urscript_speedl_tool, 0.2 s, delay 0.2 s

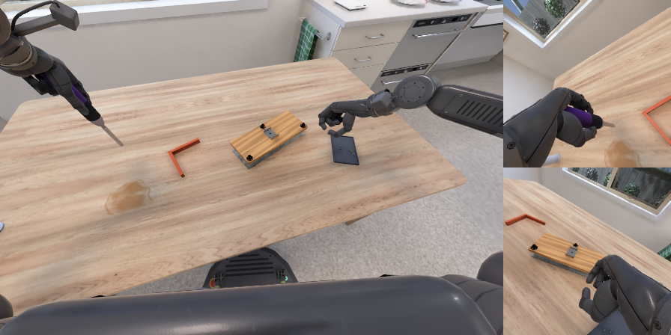R 243 403 390, -27 95 -15, -54 -2 84, 2, tips 17 35 106, 18 59 107, 6 43 74, -10 40 66, -22 39 60. L -406 266 346, -1 100 -8, 57 -6 -82, 22, tips 15 -27 124, 24 -64 125, 6 -65 125, -10 -42 56, -22 -42 51. Base. Head -3 53. Camera 558, 0 85 53, 100 -1 0

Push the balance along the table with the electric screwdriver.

speedl(in_tool([-0.002, 0.000, 0.000, 0.00, 0.00, 0.00]), a=5) # right
rq_move(252) # right
set_thumb([0.000, 0.000, 0.000]) # right
set_index([0.000, 0.000, 0.000]) # right
set_middle([0.000, 0.000, 0.000]) # right
set_ring([0.000, 0.000, 0.000]) # right
set_little([0.000, 0.000, 0.000]) # right
speedl(in_tool([0.070, 0.001, -0.008, 0.03, 0.00, 0.15]), a=5) # left
rq_move(235) # left
set_thumb([0.000, 0.000, 0.000]) # left
set_index([0.000, 0.000, 0.000]) # left
set_middle([0.000, 0.000, 0.000]) # left
set_ring([0.000, 0.000, 0.000]) # left
set_little([0.000, 0.000, 0.000]) # left
set_base([0.000, 0.000, 0.00])
set_head([0.00, 0.00])
